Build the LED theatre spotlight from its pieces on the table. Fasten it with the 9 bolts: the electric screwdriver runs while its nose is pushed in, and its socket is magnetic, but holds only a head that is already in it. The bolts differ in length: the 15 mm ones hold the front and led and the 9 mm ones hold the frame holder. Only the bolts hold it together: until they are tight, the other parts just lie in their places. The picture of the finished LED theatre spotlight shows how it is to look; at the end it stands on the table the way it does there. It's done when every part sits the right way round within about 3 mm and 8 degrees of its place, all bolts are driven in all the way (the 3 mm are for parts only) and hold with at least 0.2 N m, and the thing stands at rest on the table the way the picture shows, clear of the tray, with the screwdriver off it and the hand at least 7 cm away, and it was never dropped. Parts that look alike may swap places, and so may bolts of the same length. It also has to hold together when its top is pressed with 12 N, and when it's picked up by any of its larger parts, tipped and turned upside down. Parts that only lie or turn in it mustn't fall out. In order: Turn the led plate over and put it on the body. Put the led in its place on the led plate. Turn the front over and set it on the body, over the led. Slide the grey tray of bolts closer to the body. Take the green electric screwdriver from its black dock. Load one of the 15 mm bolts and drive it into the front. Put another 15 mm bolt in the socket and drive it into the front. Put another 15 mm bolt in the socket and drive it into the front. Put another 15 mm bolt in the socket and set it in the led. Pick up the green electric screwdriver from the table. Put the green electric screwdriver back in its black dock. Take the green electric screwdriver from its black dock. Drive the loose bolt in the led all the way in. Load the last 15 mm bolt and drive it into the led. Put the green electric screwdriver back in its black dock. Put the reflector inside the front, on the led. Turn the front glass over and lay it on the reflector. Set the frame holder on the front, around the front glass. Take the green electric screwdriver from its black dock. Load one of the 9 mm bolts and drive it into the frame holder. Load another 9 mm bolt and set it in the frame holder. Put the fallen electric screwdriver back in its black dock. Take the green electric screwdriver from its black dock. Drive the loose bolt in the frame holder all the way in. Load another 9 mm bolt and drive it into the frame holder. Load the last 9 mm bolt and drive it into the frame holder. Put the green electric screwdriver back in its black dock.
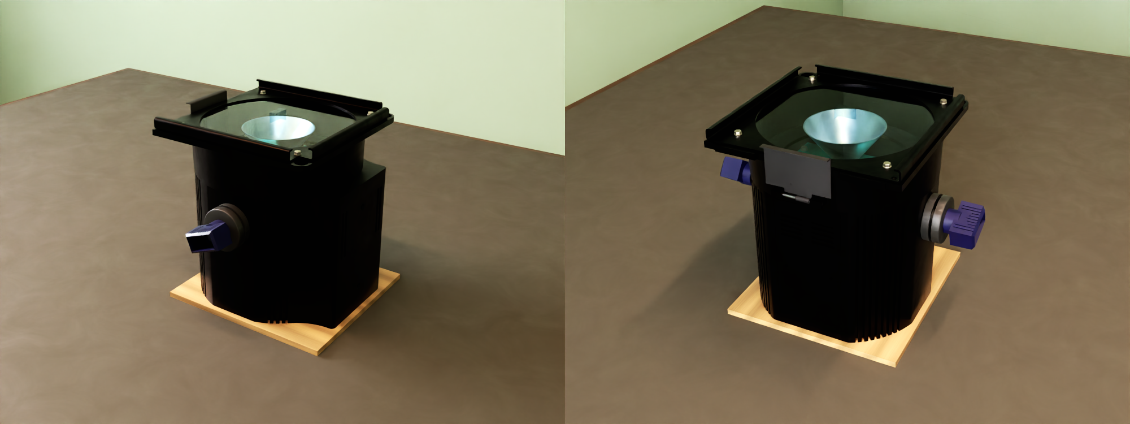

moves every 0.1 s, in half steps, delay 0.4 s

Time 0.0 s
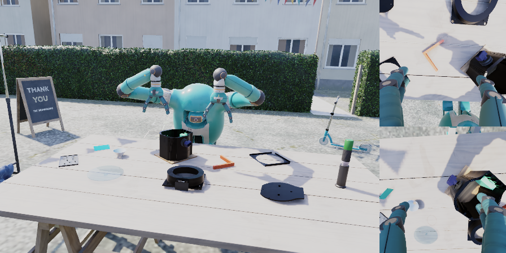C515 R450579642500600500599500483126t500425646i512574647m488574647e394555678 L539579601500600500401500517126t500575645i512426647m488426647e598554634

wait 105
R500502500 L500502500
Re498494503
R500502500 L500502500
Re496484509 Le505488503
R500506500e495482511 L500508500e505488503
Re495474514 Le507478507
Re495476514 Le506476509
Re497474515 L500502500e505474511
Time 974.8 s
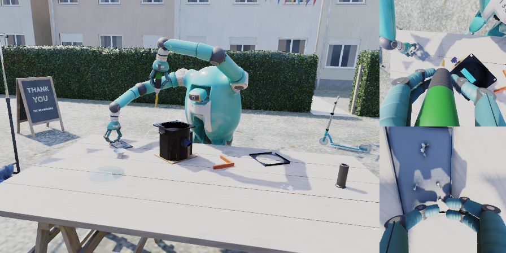C515 R375640669492599494431490428010t500486629i512513631m488513630e410560737 L454540641485597519598517490026t500522644i512479646m488478646e534497613

hold
hold
hold
hold
hold
hold
hold
hold
hold
hold
hold
hold
hold
hold
hold
hold
hold
hold
Li500515495
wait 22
L504500498
L515504493497500498500
L529512486491500496500
L553524476484500491500
L569536468481500489500
L572542467480500486500e543492481
L557542474484500489500
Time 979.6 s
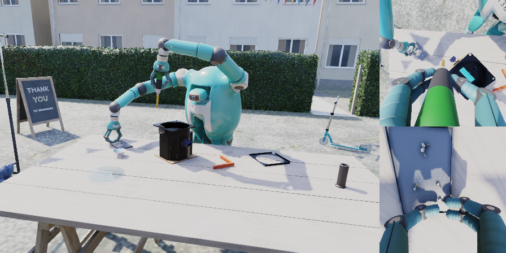C515 R375640669492599494431490428010t500486629i512513631m488513630e410560737 L456541640486598517598516490026t500522644i512479646m488478646e535497613

L532542486490500493500
L512546494
L501546498
L500542500
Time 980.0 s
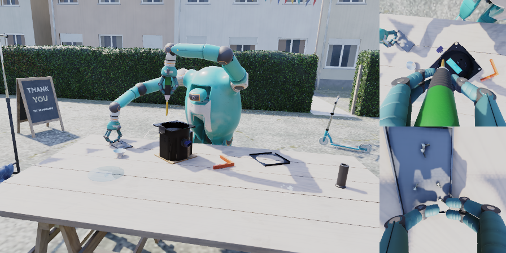C515 R375640668492599493431490428010t500486629i512513631m488513630e410560737 L470550633494600504599506488026t500522644i512479646m488478646e544496608

L500536500
L500524500
L500512500
L500502500
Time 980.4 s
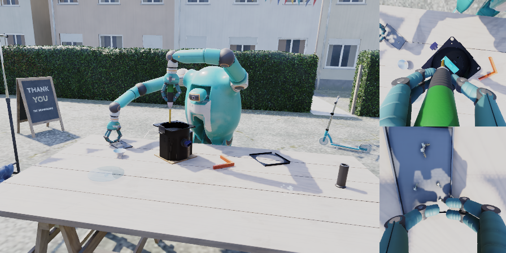C515 R375640669492599494431490428010t500486629i512513631m488513630e410560737 L473560631496600501599504488026t500522644i512479646m488478646e545499606

hold
hold
hold
hold
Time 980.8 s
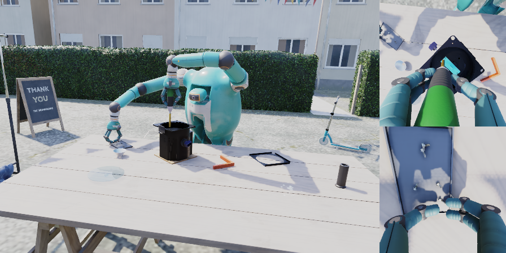C515 R375640669492599494431490428010t500486629i512513631m488513630e410560737 L473565631496600501599504488026t500522644i512479646m488478646e545502604

hold
hold
hold
hold
hold
hold
hold
hold
hold
hold
hold
hold
hold
hold
hold
hold
Lm500516494
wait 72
L500500500
L500504500e500494503
L502508501
L502506501
L500506500
hold
hold
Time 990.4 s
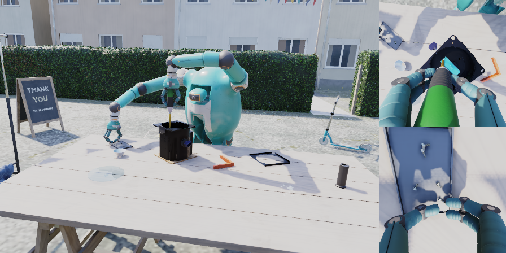C515 R375640669492599494431490428010t500486629i512513631m488513630e410560737 L473566631497600501599504488026t500522644i512479646m488478646e545502605

hold
hold
hold
hold
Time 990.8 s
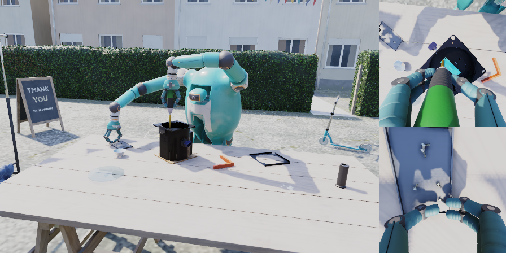C515 R375640669492599494431490428010t500486629i512513631m488513630e410560737 L473567631496600501599504488026t500522644i512479646m488478646e545502604

hold
hold
hold
hold
Lm500516495
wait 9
Lm500516494
hold
hold
hold
hold
hold
hold
